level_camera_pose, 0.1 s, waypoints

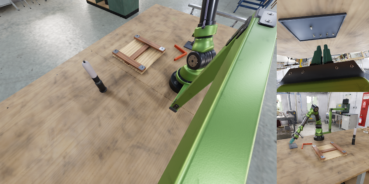R 479 465 743, 34 74 58, -87 0 50, 10. Camera 527, 0 88 47, 100 0 0
R620616436534574558413500550010

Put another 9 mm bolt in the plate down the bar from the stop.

R620620436533575558413500550010
